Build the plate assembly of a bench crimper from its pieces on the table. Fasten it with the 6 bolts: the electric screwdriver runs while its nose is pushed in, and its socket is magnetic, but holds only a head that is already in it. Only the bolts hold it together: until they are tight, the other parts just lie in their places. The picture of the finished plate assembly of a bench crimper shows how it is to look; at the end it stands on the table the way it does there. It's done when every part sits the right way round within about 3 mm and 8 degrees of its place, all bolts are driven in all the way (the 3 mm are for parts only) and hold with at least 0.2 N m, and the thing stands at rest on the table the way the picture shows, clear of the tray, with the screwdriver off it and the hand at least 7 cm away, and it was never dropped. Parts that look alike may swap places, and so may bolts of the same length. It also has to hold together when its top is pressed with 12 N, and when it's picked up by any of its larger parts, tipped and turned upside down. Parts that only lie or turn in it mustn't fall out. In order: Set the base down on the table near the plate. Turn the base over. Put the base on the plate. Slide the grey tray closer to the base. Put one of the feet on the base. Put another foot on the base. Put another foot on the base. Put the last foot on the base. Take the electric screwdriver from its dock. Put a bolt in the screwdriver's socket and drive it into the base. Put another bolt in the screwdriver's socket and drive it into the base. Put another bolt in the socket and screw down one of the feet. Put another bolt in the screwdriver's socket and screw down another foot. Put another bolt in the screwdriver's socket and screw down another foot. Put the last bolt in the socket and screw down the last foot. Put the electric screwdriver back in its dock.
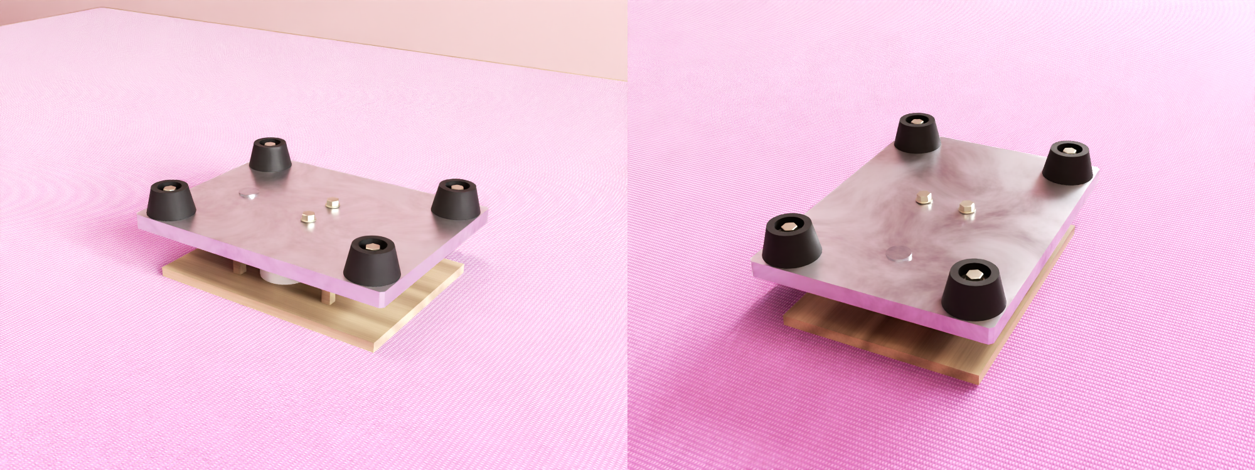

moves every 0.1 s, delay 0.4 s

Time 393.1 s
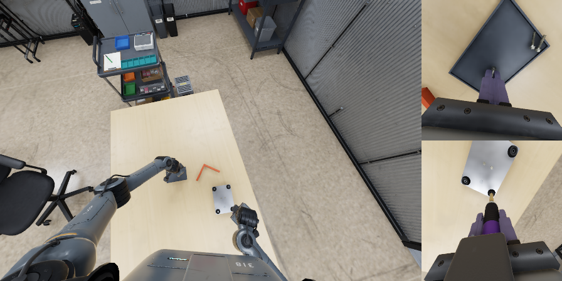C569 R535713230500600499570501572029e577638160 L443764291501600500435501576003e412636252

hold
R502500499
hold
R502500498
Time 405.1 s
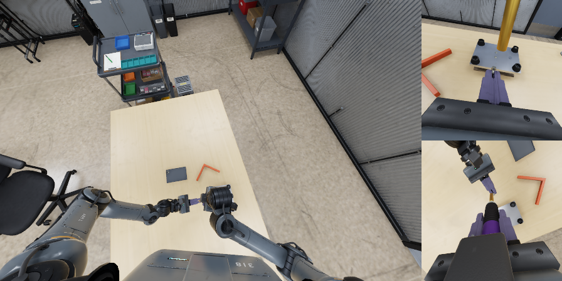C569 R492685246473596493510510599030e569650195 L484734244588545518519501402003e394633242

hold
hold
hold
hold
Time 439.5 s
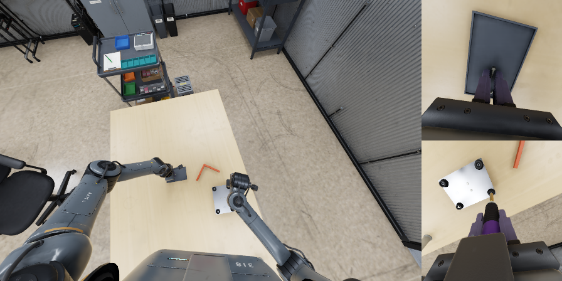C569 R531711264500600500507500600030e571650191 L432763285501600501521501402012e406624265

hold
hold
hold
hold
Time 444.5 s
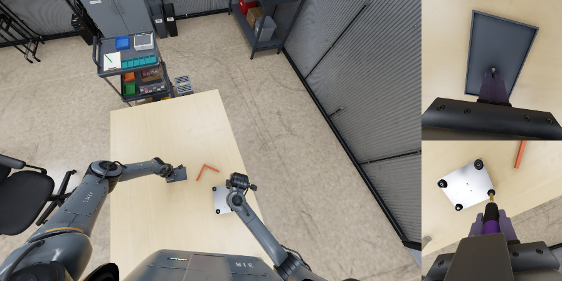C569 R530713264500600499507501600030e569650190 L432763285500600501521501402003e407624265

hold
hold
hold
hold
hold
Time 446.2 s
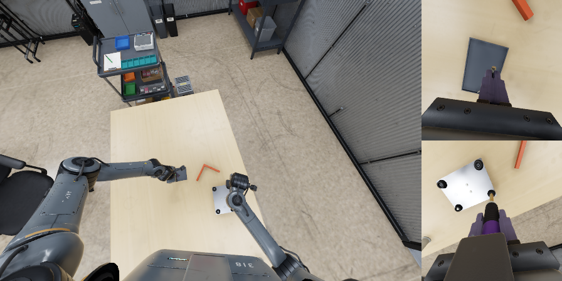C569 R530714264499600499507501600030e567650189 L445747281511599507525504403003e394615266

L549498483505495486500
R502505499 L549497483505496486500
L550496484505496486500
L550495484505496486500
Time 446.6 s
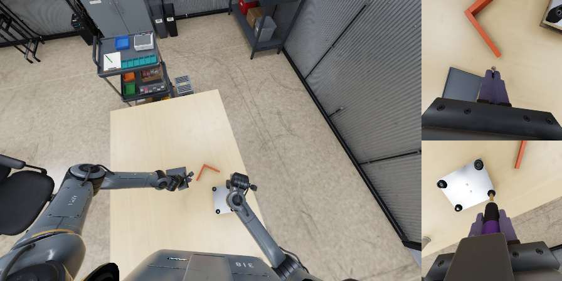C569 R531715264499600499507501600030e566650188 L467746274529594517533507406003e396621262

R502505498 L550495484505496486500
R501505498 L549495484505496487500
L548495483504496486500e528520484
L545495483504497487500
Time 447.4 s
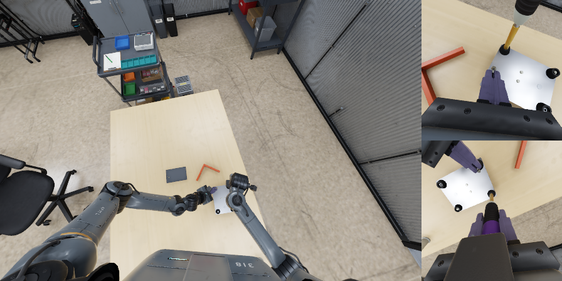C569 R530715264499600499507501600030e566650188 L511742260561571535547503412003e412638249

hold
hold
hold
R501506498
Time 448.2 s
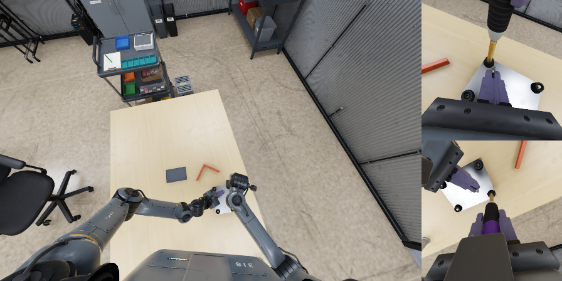C569 R530715264500600500507500600030e566650188 L520741256566564538549501413003e420643244

hold
R502506499 L501502500
L506510503
L511517505
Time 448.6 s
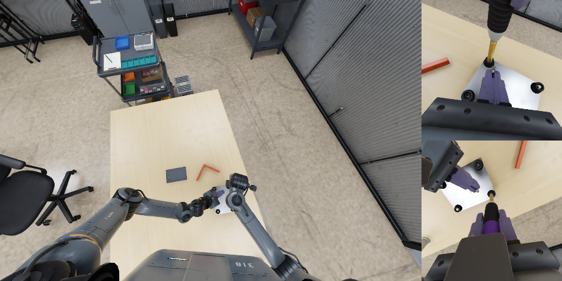C569 R530715264500600500507500600030e566650188 L520741256566564538549501413003e420643244

L512518505
R501506498 L508515504500500500500
L503510502
L500506500
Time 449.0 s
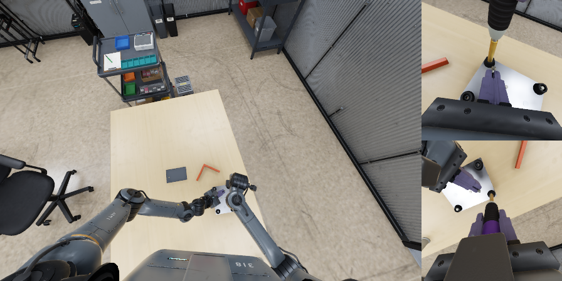C569 R530716264500600499507501600030e566650188 L522744258566564538549501413003e422644243

L499505499
L499505500
hold
hold
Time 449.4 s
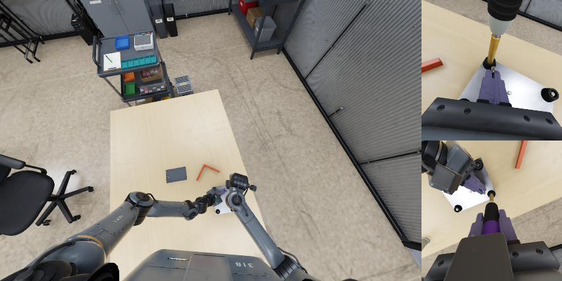C569 R530716264499600499507501600030e565650188 L525750259567564538549501413003e430646240

hold
hold
hold
R501503499
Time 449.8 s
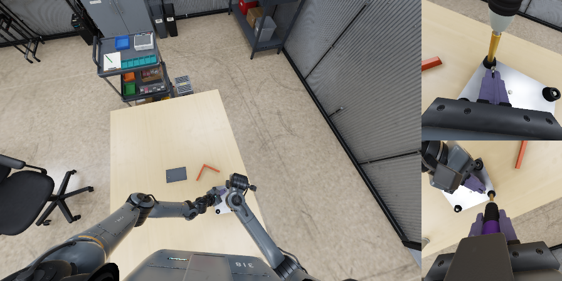C569 R530716264500600500506500600030e565650188 L525750259567564538549500413003e431646239

R500499500
R500494501
R500489501
R500483500
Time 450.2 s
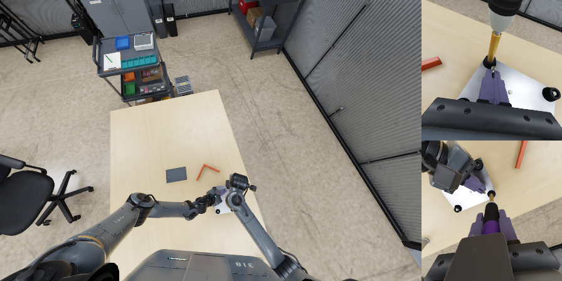C569 R530716264500600500507500600030e565650188 L525750259567564538549500413003e431646239

R501477501
R500474500 L498500499
R499472500e526496519 L494491497
R498468499 L491479495
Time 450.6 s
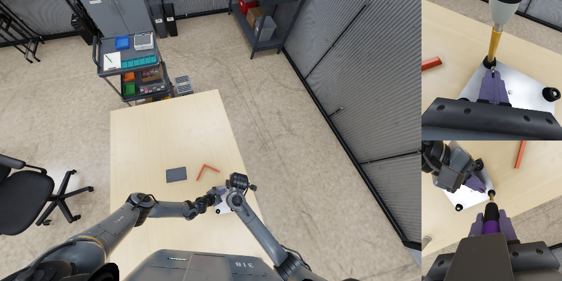C569 R530712264500600499507500600030e569650190 L525750259567564538549500413003e431646239

R497461499500500501500e527492524 L489472494
R491459496499500502500 L486473494500502498500
R477470491499500505500 L475482492501505496500
R463482486498500508500 L463492490502508494500
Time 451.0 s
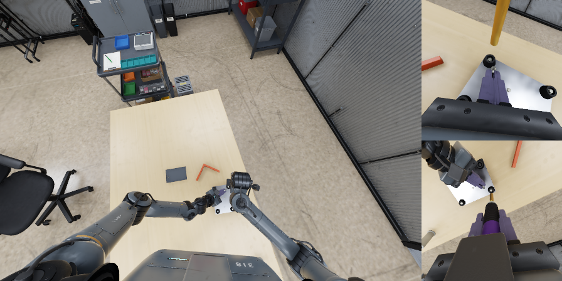C569 R530701264501600500507500600029e581648197 L523747258566564538549501413003e428646240

R457491482498500509500e480507498 L459496486502509493500
R457494483498500509500 L460496488502509492500
R457495483498500509500 L462496489503509492500e473491493
R456497482498500510500 L460496488503508492500
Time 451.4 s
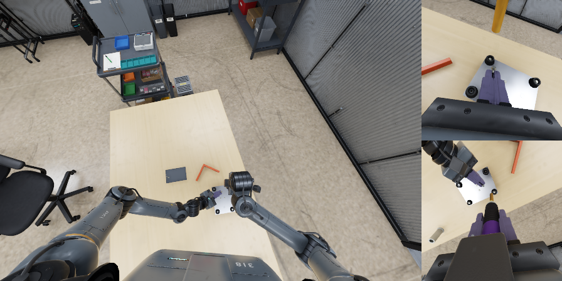C569 R523686261495600499507502600030e588646206 L514738255570562535545500411003e415641245

R458499481498500509500 L460495487503508492500
R464503484498500508500e472503483 L463495489503507493500
R477510490499500505500 L471496493502505494500
R490514495500500502500 L480498494502504496500
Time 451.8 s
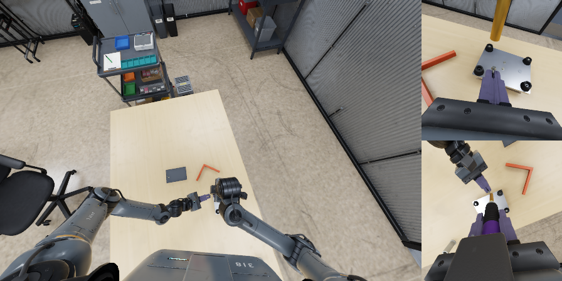C569 R504684253482598495507506600030e578649203 L496736249581552527532499405003e402637244

R498509498 L491500497501502498500
hold
hold
hold
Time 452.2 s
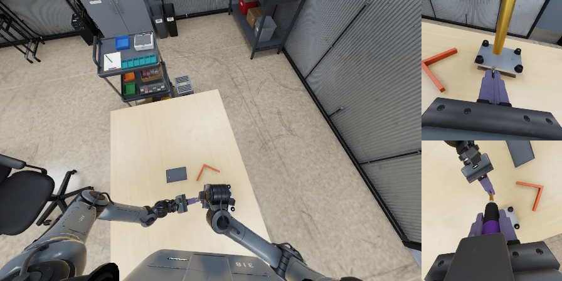C569 R491687247472596493506509599030e566651196 L481734245588543521523500403003e394633241

hold
hold
hold
hold
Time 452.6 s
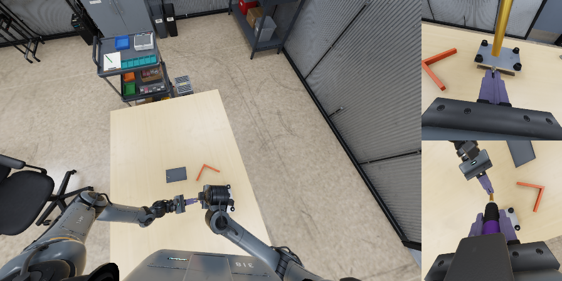C569 R491688247472596494506508599030e564651193 L480734244589542520522501402003e393633240

R500499500500500501500
hold
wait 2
R500500500
hold
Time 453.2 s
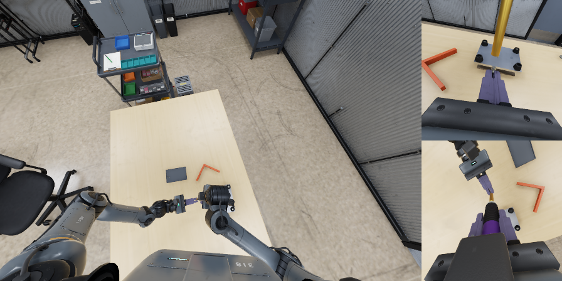C569 R491688247471596494506509599030e564650192 L480734244589542520522501402003e393633240

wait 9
R500504499
R500512498
R499515498
R498511498
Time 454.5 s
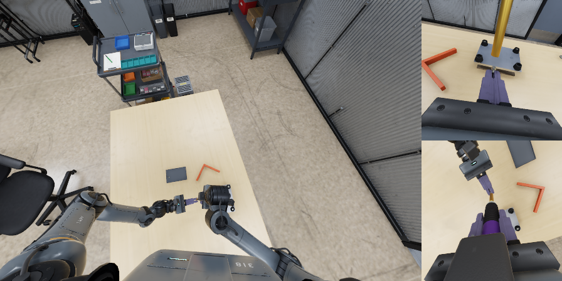C569 R491689247471596494506508599030e564650192 L480734244589542520522501402003e393633240

R498508499 L500499500
R498507499
R498507498
R498508498
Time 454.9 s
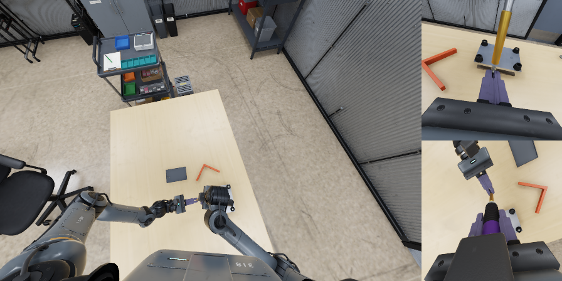C569 R490693246471596493506509599030e560650187 L480734244589542520522500402003e393633240

R498507498
hold
hold
R499503499
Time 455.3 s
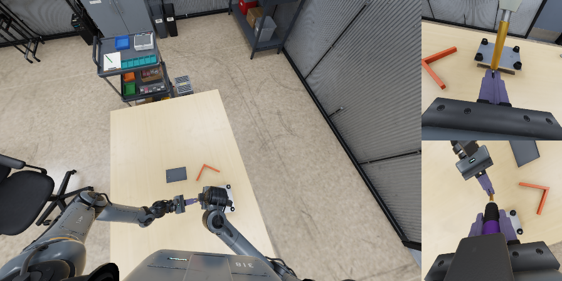C569 R490696246471596494506508599029e556649183 L479734244588543520522500402003e393633240

R499500499499500500500
R500497500
R501497500
hold
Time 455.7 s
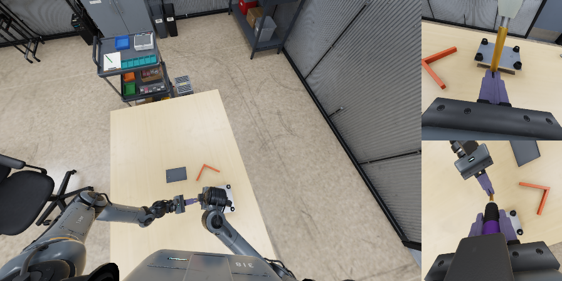C569 R489697245472596494506508600029e556649183 L479734244588543520522501402003e393633240

hold
hold
hold
hold
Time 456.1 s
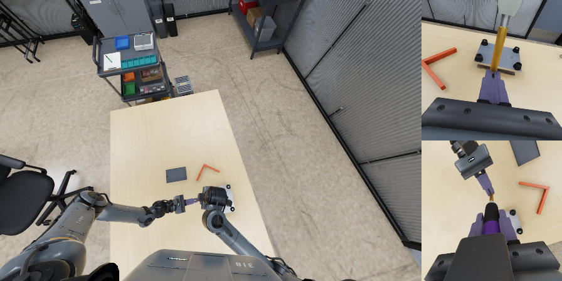C569 R490696246472596493506508599029e557649184 L480734244588542520522501402002e393633240

hold
hold
hold
hold
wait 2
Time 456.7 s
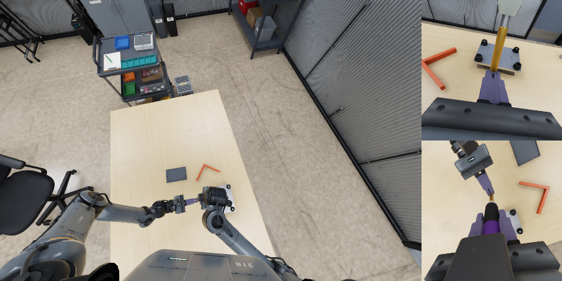C569 R490696246472596494506508599029e557649184 L480734244588542520522501402002e393633240

hold
hold
hold
hold
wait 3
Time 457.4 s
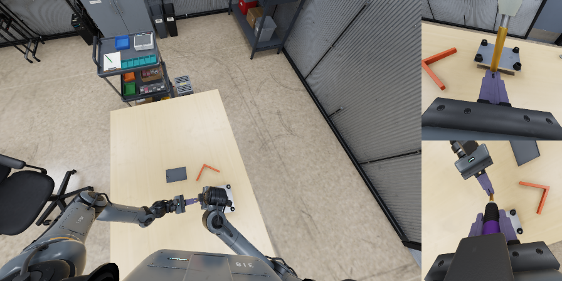C569 R490696246472596494506508599029e557649184 L480734244588542520522501402002e393633240

hold
hold
hold
hold
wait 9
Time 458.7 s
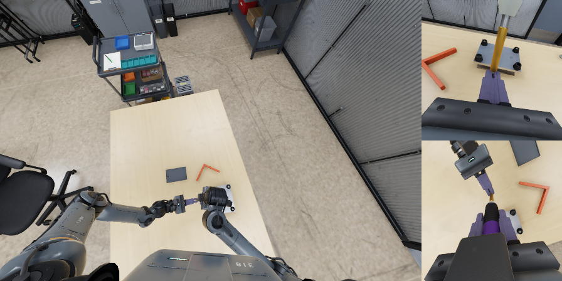C569 R490696246472596494506508599029e557649184 L480734244588542520522501402002e393633240

hold
hold
hold
hold
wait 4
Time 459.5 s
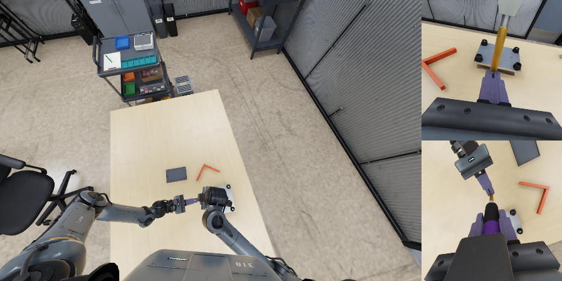C569 R490696246472596494506508599029e557649184 L480734244588542520522501402002e393633240

hold
hold
hold
hold
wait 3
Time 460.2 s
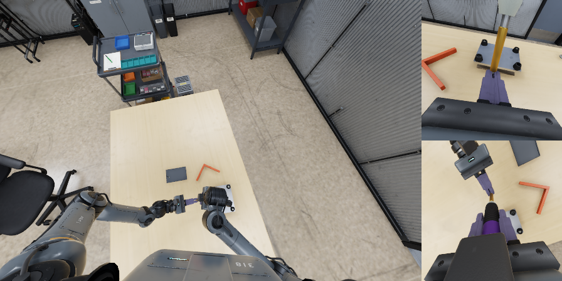C569 R490696246472596494506508599029e557649184 L480734244588542520522501402002e393633240

hold
hold
hold
hold
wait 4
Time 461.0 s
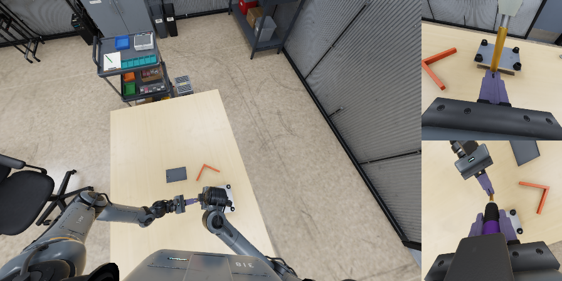C569 R490696246472596494506508599029e557649184 L480734244588542520522501402002e393633240

hold
hold
hold
hold
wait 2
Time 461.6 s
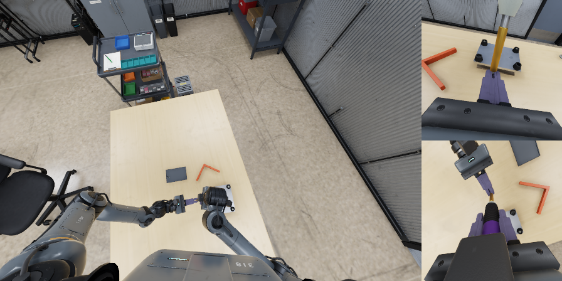C569 R490696246472596494506508599029e557649184 L480734244588542520522501402002e393633240

hold
hold
hold
hold
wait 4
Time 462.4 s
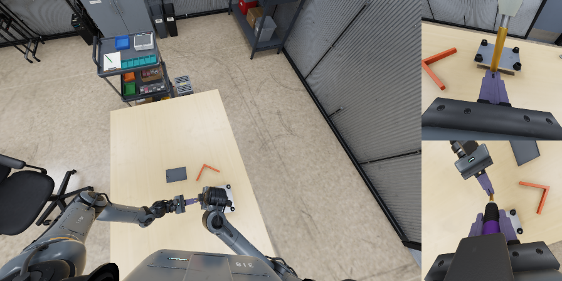C569 R490696246472596494506508599029e557649184 L480734244588542520522501402002e393633240

hold
hold
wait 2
L501500501500500500516
hold
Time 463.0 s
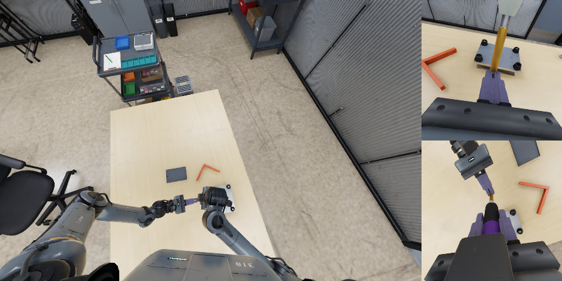C569 R490696246472596494506508599029e557649184 L480734244588542520522501402002e393633240

hold
R499500500
hold
hold
hold
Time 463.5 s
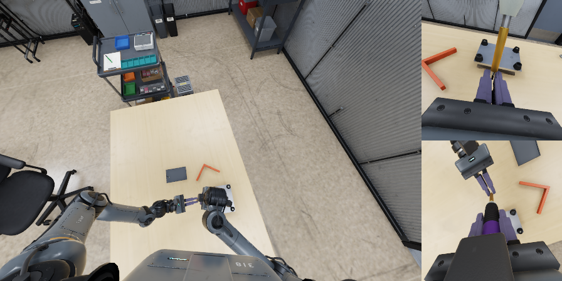C569 R490696245473596493506509599029e557649184 L480734244588542520522501402016e393633240

L499500500
hold
hold
hold
hold
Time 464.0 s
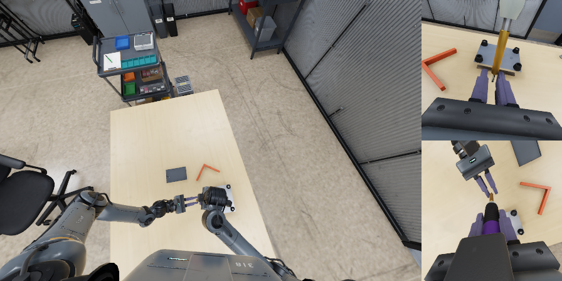C569 R489697245472596493506509599029e556649184 L480734244589542520522501402018e393633240

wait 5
R503500498 L495498499
R507502493501500498500 L486493497
R510503488501500495500 L488494498499497501491
R513503486501500493500 L504499501497493504500
R518505484501500493500 L523504503496490507500
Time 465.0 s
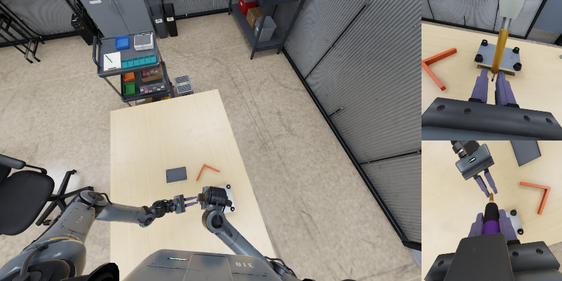C569 R489697245472596493506509599029e556649184 L480734244588542520522501402018e393633240

R519506482502500493500 L535509505496488508500
R518506480502500492500 L538512505496487509500
R520507481501500491500e532496532 L539511507496486508500
R519507483501500492500 L537511509497485507500
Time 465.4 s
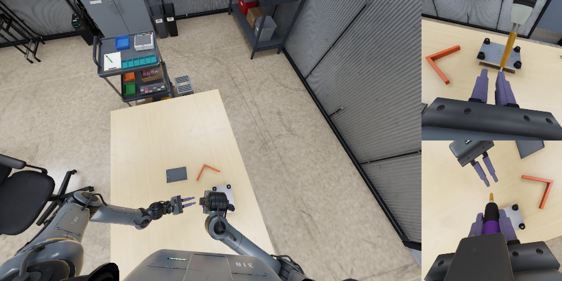C569 R493698241479598495506507600029e567650187 L477732244586545524527499404018e390631240

R515506484501500494500 L536512508498485507500
R513504486500500495500 L532510506499487506500
R510502490500500496500 L525507505499490504500
R505501495 L514504504499494503500
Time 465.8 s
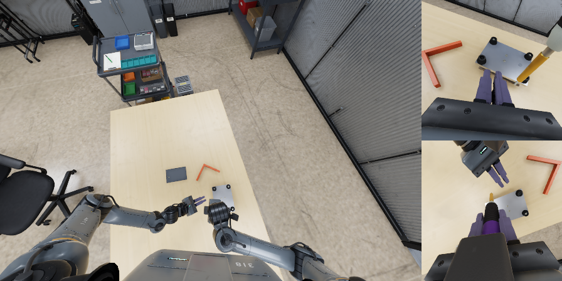C569 R502701233491600498507503600029e582648198 L493737247574557536545498411009e399637238

R502500498500500499500
R500499499 L501500500
hold
hold
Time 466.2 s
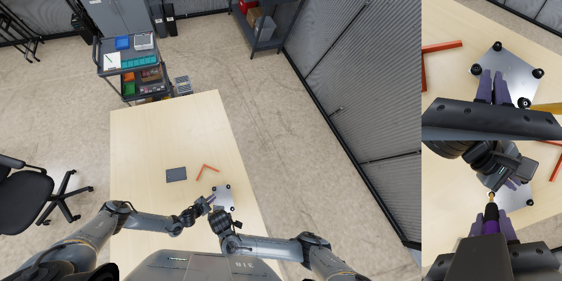C569 R508704227499600499507501600029e589646207 L507741250561563548562500422009e412645232

hold
hold
hold
hold
